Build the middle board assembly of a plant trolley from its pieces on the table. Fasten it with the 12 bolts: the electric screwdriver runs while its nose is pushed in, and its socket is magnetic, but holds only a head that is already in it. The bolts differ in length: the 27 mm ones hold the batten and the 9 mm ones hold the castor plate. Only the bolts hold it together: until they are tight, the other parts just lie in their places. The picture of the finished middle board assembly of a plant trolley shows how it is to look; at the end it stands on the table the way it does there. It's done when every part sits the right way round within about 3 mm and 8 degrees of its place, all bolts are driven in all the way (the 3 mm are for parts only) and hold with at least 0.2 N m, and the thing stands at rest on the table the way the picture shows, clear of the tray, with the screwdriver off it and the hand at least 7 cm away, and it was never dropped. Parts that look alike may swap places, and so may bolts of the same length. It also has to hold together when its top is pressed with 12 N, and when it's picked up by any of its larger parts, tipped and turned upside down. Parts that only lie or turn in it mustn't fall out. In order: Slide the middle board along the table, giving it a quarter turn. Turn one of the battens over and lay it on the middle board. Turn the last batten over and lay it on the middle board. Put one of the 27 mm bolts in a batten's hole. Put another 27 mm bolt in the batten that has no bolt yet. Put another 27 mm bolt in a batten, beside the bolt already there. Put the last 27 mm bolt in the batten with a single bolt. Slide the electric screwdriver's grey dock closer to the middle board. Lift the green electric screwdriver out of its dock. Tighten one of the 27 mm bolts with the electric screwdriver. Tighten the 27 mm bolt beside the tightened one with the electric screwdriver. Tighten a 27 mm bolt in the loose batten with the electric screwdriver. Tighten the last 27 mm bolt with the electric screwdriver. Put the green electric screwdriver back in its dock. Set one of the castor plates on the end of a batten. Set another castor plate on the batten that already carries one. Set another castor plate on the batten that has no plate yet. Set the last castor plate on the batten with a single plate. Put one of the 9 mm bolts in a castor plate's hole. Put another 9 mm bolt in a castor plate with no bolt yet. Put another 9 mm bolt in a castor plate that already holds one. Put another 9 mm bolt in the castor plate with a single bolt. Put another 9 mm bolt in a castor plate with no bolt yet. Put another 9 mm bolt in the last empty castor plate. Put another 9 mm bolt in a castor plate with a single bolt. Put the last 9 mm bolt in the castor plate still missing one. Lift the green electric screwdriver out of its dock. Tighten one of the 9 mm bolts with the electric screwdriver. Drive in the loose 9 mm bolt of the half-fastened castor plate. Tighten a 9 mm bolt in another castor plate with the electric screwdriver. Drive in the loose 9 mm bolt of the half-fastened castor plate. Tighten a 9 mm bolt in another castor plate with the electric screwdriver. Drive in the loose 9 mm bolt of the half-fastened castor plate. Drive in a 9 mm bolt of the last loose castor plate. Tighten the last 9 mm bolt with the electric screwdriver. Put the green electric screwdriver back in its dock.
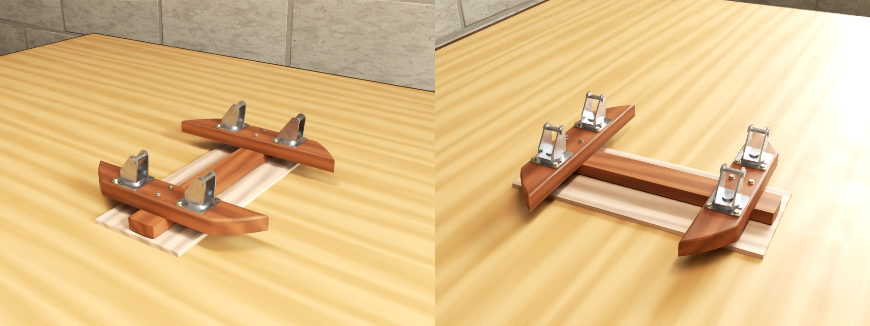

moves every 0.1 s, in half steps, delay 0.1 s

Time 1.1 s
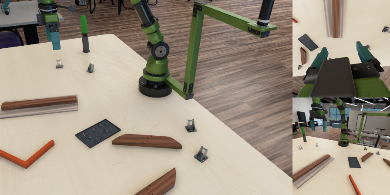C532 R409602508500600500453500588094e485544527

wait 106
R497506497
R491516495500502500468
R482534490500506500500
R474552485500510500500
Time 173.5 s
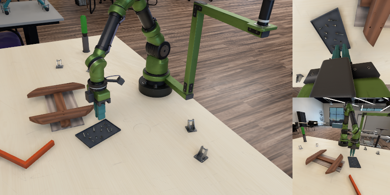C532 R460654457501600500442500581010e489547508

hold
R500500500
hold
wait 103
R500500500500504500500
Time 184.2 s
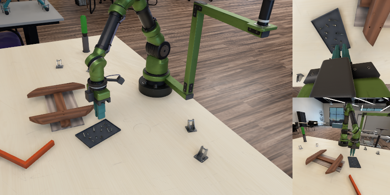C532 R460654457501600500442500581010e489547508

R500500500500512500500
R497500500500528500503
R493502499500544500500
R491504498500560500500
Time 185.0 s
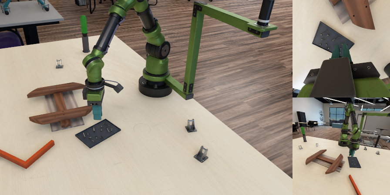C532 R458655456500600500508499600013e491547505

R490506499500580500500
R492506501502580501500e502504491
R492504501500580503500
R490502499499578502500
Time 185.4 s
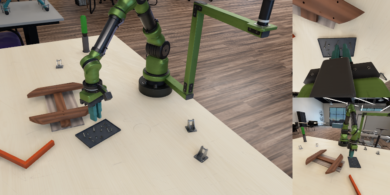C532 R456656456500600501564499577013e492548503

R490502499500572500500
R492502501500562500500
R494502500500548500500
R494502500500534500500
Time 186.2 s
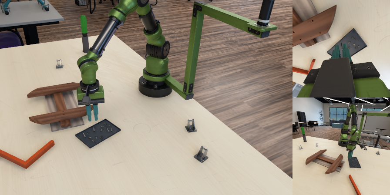C532 R453657456501600500598499521013e494549499

hold
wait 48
R502506494
R505512486500502500500
R507520474
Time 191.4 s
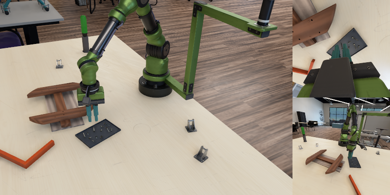C532 R453657455501600500598499522013e493549499

R508528467
R508530464500502500500
R508530470
R503524481
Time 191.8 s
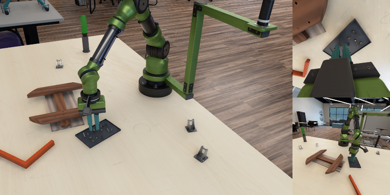C532 R455663448501600500598499520013e492554493

R499518492
R500510497
R501506498
hold
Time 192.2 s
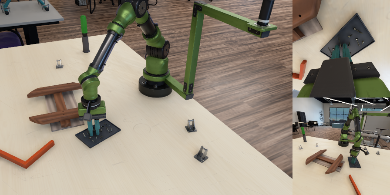C532 R455667447501600500598499520013e491556490

R500500500500500500487
hold
hold
hold
hold
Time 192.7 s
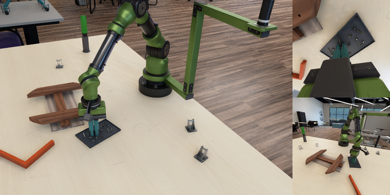C532 R455667446501600500598499520006e491556490

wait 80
R500498500
R500490500
R497476503498500499500
R488462511497500495500
R477454523494498489500
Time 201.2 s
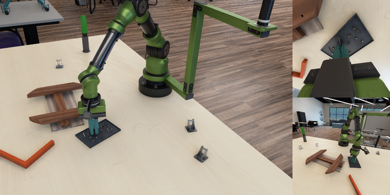C532 R455664447501600500598499520006e492555491

R463452536492496482500
R448454550487496478500
R443458559481496476500
R440462565477496475500
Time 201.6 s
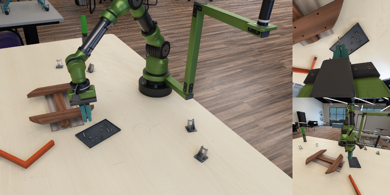C532 R447654454513599493597489523006e486552501

R438466568473494476500
R439470569470494479500
R439472569469496481500
R438474571466498484500
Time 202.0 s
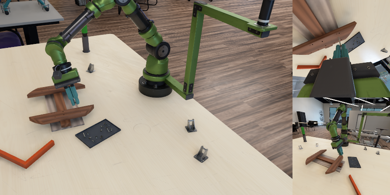C532 R434646469530592475593478529006e475552513

R438478573465500488500
R440480578463500491500
R440484578460500494500
R440490578459502498500
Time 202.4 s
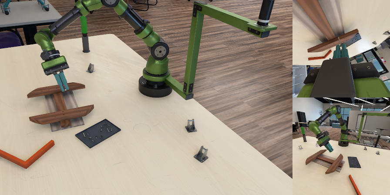C532 R420641486539579452590477536006e464558527

R444494576459504501500
R451498571462506504500
R461506562468506506500
R473512548473504506500
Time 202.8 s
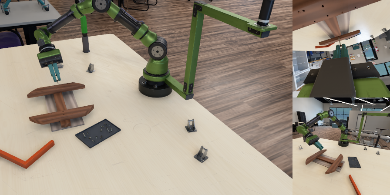C532 R408639502537561430591489539006e455568542

R484520531480504504500
R491526516487502502500
R498528506
R501524498
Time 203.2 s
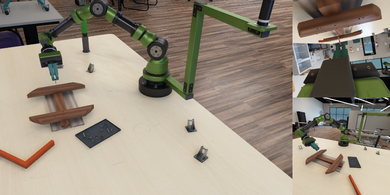C532 R404643510533550420593498538006e452575551

R502518494
R503512497
R501504498500502500500
R500500500
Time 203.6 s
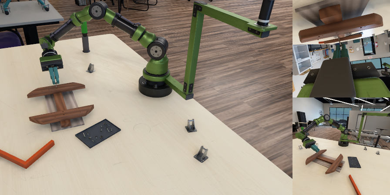C532 R404647509533550420593498538006e451577551

hold
hold
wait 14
R500502500
R498504499500498500500
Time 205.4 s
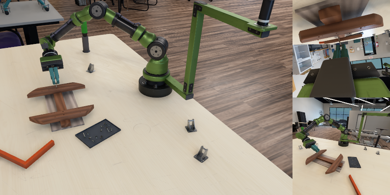C532 R404647509533550420593499537006e451577551

R500504497
R500502497
R500502500
R500504500
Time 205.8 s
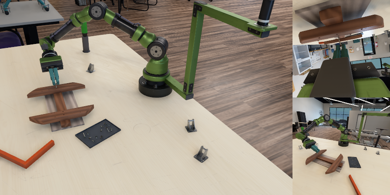C532 R404648509533550420593499538006e450578550

hold
R501502498
hold
hold
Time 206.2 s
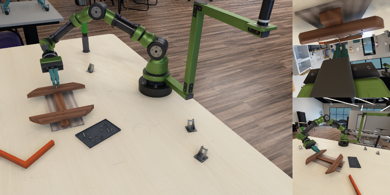C532 R404649509533550420593498538006e450578550

R501500498
R500502500496500499500
R499500502490500496500
R499500502484500494500
R496500505477500490500
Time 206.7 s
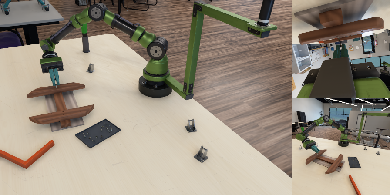C532 R404649509534545418593499538006e450579551

R496498507471500488500
R496498507471500488500
R496500507471500488500
R498500509472500489500
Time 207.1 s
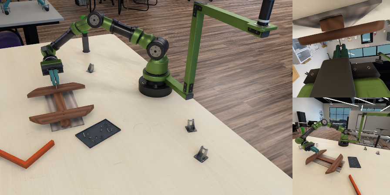C532 R403648511537525411592498538006e447590557

R498500506478500491500
hold
R500500500497500497500
hold
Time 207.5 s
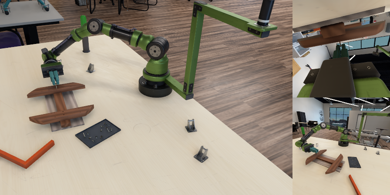C532 R403648512538512408592498538006e445599561

hold
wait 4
R502504501496500499500
R500508503494500498500
R500512500
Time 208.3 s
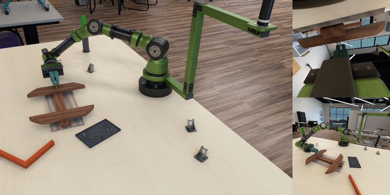C532 R403649512538509408592499538006e445600561

R500514500498500499500
R500514500
R500512500
R500508500
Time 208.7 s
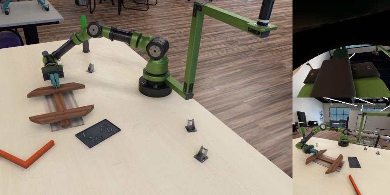C532 R403652512538508408592498538006e445603561

R500504500500500500515
R500502500500500500507
hold
hold
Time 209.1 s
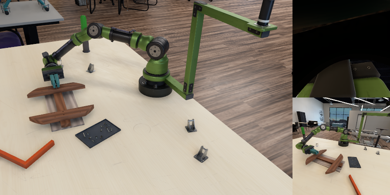C532 R403652512538508408592498538009e445604561

hold
hold
hold
hold
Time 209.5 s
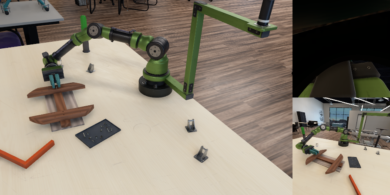C532 R403652512538508408592498538013e445604561

hold
hold
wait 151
R499498502
R496496507
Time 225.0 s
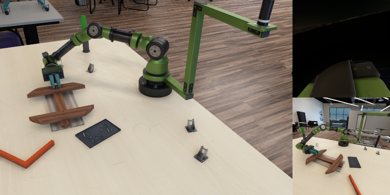C532 R403652512538508408592498538013e445604561

R494484513
R493468517500500503500
R498458509501496511500
R506458490501490523500
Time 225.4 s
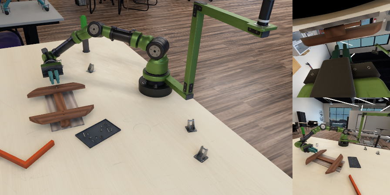C532 R402648515539509408592500539013e445603562

R516464466500484537500
R526476449500478551500
R534488440501472559500
R538494435497466564500
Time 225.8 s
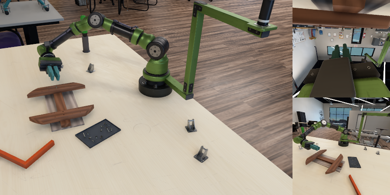C532 R406641507546523414582527551013e447591559

R541498438496460565500
R543500442495458563500e517450478
R545500446492456560500
R543502448491454559500
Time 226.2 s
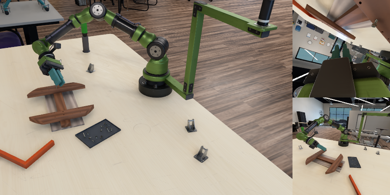C532 R415641493553545428541561568013e450579553

R545502449492450557500
R546504450491448556500
R547504453489446552500
R547506459489444549500
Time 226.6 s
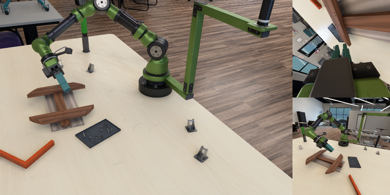C532 R425641482554564445485572568013e454570547

R549508463490442547500
R550508464492442546500
R550510464490440545500
R550510464490438542500
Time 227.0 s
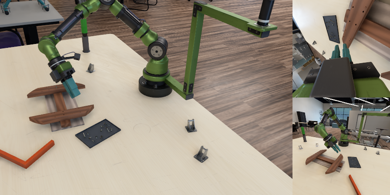C532 R436643474548579463434561544013e459562541

R551512470491436537500
R551512473492434536500
R549514474492434536500
R548514476494434534500
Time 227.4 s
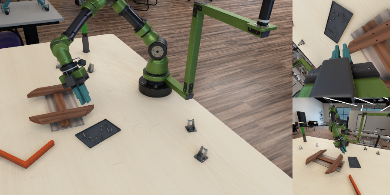C532 R447646467538590479408539500013e464557535

R550514477495432533500
R551516478498432533500e520486475
R551516481499432531500
R550514483499430528500
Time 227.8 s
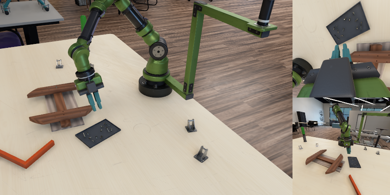C532 R458649462521597492414514451013e469553530

R549514484502432525500
R544516486503436524500
R533522489503452518500
R518526495501474511500
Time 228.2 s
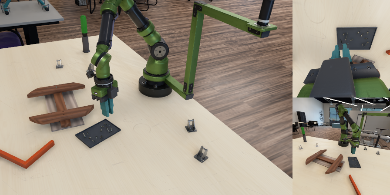C532 R469653458504600499446501416013e474551523

R508522499502490504500
R503510500
R501502498500500500500
hold
